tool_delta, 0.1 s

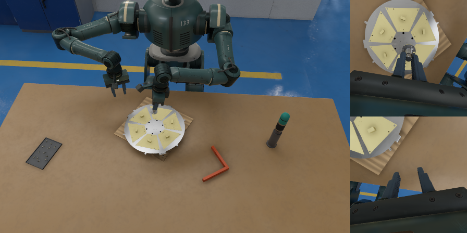R -271 1033 934, 0 100 -1, -94 0 -35, 40. L -89 983 811, -20 98 3, -6 -4 100, 14. Base. Camera 1173, 0 80 61, 100 0 0

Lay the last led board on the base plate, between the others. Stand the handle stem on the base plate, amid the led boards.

R500500500500500500500 L508495503501497543492 B500500500
